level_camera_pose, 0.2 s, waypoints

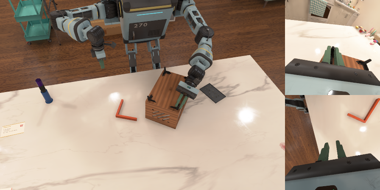R -246 842 950, 0 100 0, 35 0 -94, 23. L 183 886 677, -50 37 -79, -87 -21 45, 12. Base. Camera 1082, -1 76 65, 100 1 0
R438711488500600500535500406023 L546722419450537421413479545012 B500500500

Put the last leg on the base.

L546723419450537422413479545008
